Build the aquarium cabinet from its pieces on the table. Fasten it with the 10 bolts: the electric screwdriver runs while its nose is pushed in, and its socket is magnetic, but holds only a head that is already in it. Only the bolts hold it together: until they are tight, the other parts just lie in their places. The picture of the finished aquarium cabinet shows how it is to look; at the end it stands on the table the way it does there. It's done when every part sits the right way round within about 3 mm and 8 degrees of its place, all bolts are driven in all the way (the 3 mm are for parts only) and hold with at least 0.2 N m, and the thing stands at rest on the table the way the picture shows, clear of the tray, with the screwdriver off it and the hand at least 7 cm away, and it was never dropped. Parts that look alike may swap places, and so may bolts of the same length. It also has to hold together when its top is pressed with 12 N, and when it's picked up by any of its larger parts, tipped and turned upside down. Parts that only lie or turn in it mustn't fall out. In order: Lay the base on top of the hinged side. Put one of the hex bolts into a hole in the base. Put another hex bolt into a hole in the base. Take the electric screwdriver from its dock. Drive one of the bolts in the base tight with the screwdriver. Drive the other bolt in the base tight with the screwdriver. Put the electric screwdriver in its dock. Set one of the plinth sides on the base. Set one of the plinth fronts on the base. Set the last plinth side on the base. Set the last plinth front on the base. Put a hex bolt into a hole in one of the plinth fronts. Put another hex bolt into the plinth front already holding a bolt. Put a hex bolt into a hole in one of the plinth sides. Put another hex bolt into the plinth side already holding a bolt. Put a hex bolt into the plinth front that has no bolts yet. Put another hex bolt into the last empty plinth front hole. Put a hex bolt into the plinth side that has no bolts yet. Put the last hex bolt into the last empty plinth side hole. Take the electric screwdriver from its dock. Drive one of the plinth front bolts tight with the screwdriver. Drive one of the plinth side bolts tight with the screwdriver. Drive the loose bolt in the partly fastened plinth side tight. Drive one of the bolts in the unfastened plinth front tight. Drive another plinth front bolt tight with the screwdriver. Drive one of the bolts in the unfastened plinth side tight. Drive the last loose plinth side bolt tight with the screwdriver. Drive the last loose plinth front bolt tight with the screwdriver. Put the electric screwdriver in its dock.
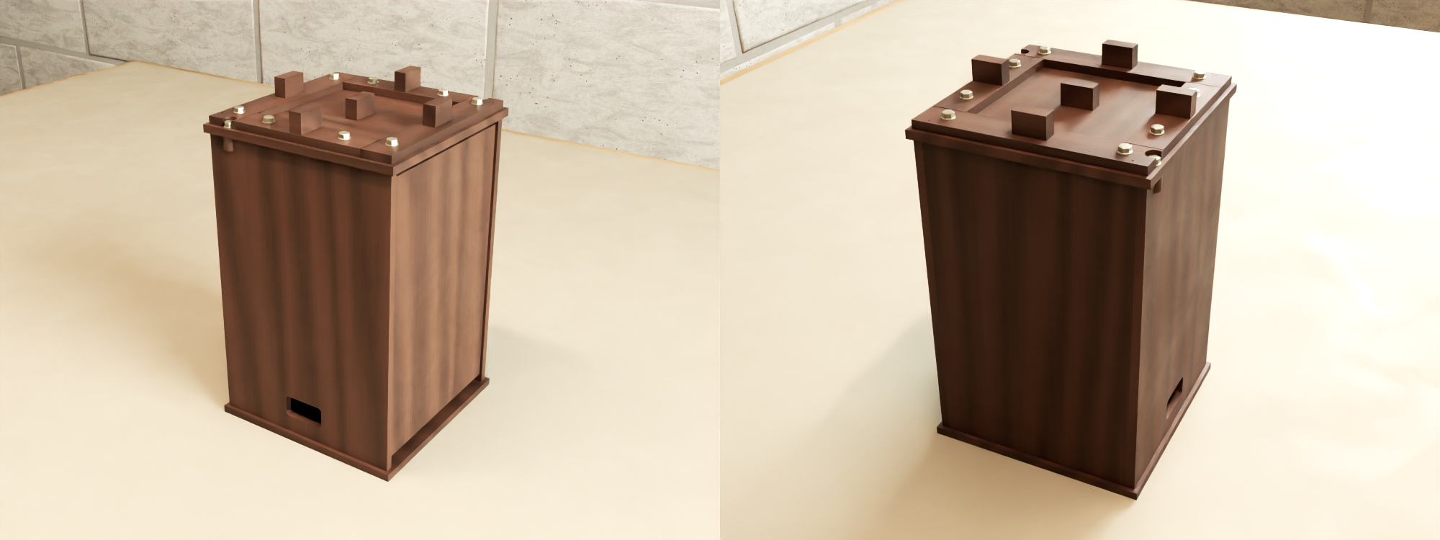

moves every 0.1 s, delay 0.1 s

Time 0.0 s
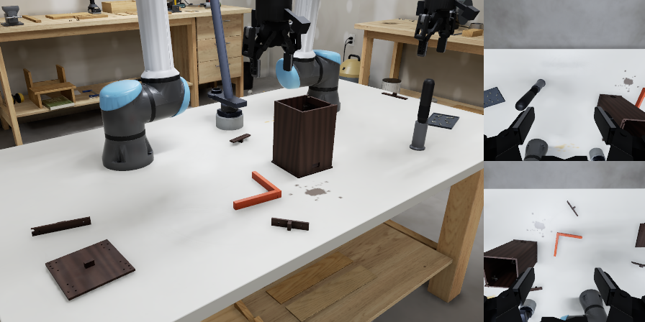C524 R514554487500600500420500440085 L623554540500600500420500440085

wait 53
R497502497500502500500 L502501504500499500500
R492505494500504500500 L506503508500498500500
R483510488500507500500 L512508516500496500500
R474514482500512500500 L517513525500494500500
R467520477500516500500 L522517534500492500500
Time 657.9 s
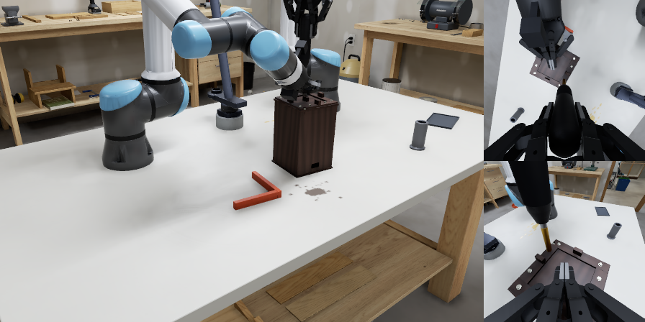C524 R541579539541553574587500451000 L541542555500600500416500555033

hold
hold
L500504500
hold
hold
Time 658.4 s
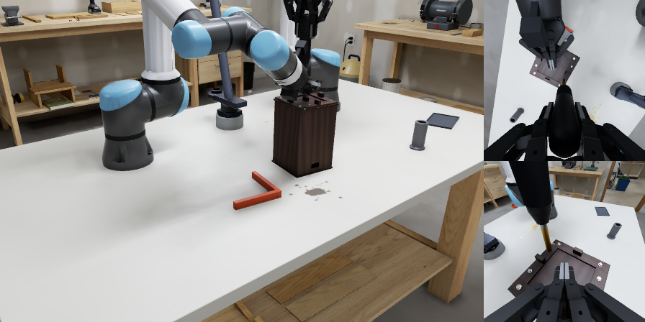C524 R541579539541553574587500451000 L541543555500600500416500555033

L500503501
hold
L500504500
hold
hold
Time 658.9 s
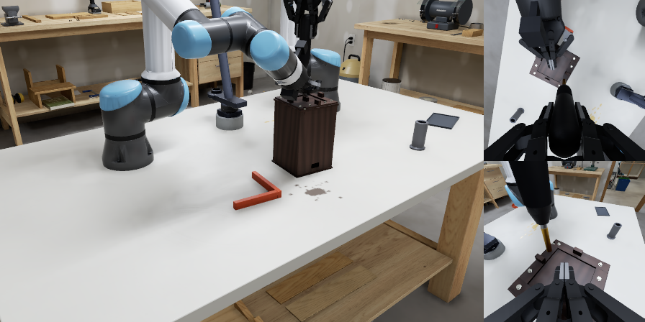C524 R541579539541553574587500451000 L541543555500600500416500555033

hold
hold
hold
L501504500
hold
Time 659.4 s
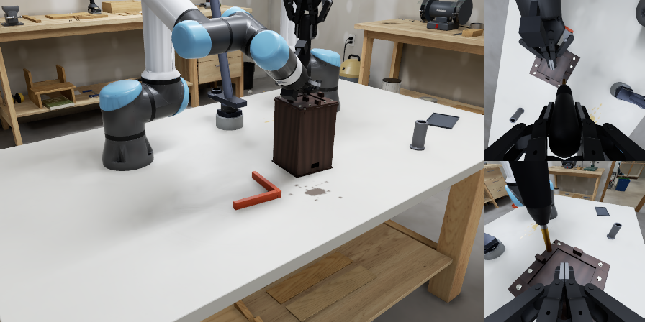C524 R541579539541553574587500451000 L541543555500600500416500555033

hold
hold
hold
hold
hold
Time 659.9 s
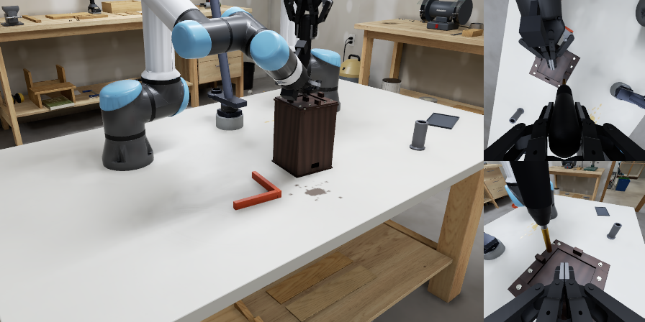C524 R541579539541553574587500451000 L542543555499600500416500555033

hold
hold
hold
hold
L500504500
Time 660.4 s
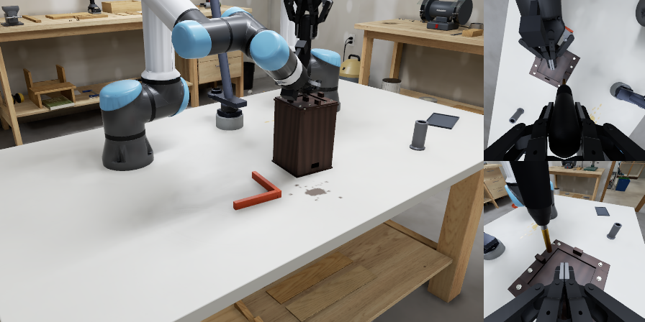C524 R541579539541553574587500451000 L542543555499600500416500555033

hold
hold
hold
hold
hold
